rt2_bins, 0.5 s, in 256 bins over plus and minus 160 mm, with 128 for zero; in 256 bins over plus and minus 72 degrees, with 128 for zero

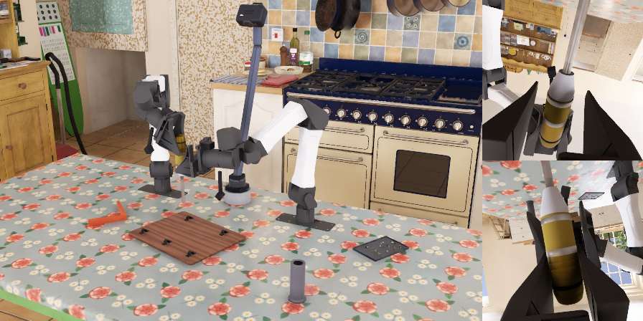R 318 -21 1039, 0 88 -48, -100 0 0, 36. L 319 -9 984, 0 -100 -6, 100 0 -1, 64. Camera 1764 1012 1600, -83 -47 -32, -49 87 -1

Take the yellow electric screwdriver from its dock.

0 128 128 128 128 128 128 165 130 179 129 127 127 129 36
